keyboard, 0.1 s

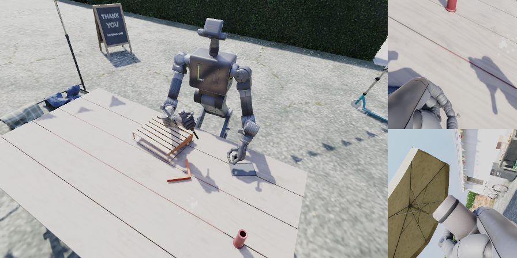R 47 624 857, 86 -51 6, 1 -10 -100, 0, tips 35 63 103, 20 36 70, 6 34 70, -9 30 66, -21 29 65. L 244 888 786, -69 72 10, -24 -36 90, 0, tips 18 -41 105, 19 -54 107, 7 -45 63, -10 -43 56, -22 -41 51. Base. Camera 948, 3 65 76, 100 -5 0

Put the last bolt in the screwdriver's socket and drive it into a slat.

R> d12 f1 s4 L> a8 r3 w5 e4 j6
